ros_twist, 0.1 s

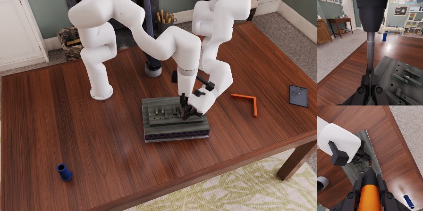R 479 -31 1052, 0 2 -100, 81 -58 -1, 30. L 471 -7 904, 33 -91 -26, -94 -34 0, 2. Camera 1114 -387 1861, -60 23 -77, 35 94 1

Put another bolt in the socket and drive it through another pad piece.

right_twist: {linear: {x: 0.000, y: 0.000, z: 0.000}, angular: {x: 0.00, y: 0.00, z: -0.05}}
right_gripper: {position: 0.000}
left_twist: {linear: {x: 0.000, y: 0.000, z: 0.000}, angular: {x: 0.00, y: 0.00, z: 0.00}}
left_gripper: {position: 0.001}
